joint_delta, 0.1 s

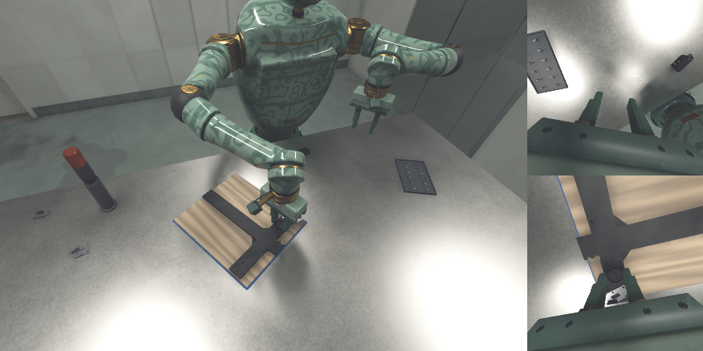R joints 110 33 -101 74 124 -98 129, 643 -228 34, 0 -1 -100, -86 -51 0, 29. L joints 106 38 -78 124 139 -124 79, 441 129 122, 0 0 -100, -77 -64 0, 44. Torso joints 163. Base. Camera 1000 -397 643, -64 22 -73, 32 95 0

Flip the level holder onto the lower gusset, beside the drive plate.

R500501500502499501501515
